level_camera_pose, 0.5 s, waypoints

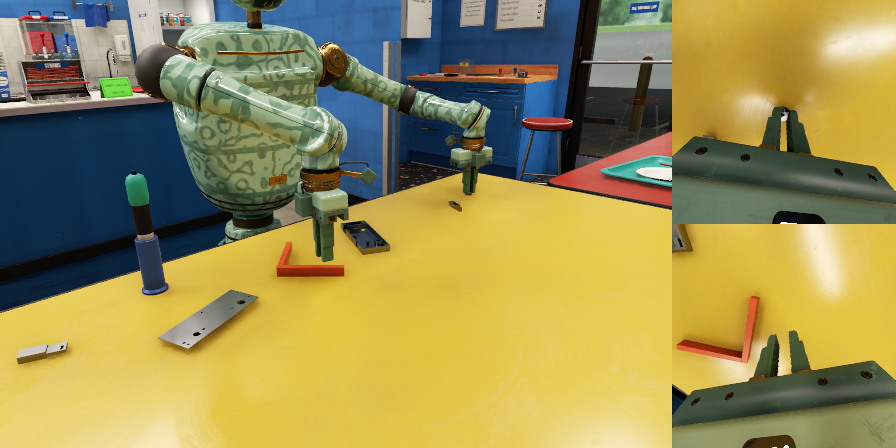R -31 336 765, 0 100 0, 44 0 -90, 16. L 383 392 1328, 1 100 0, 94 -1 34, 9. Base. Camera 411, -1 35 94, 100 3 0
R492584441500600500544500410016 L596598582501600500594499534009 B500500500

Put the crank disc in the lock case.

R492584441500600500543500410016 L596599582501600500594499534010
